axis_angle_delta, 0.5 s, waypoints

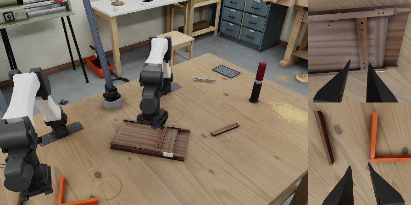R 389 -457 100, 2 -1 -100, 25 97 0, 35. L 370 21 89, 7 -5 -100, 91 41 5, 37. Camera 1027 -464 782, -67 47 -58, 59 81 -2

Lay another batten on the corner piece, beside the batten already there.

right position: -3.2 -8.5 -2.8; rotation: 0.07 -0.03 -1.00 7.3; gripper: 2.9
left position: -2.1 -3.5 4.2; rotation: -0.04 -0.34 -0.94 37.9; gripper: 3.7
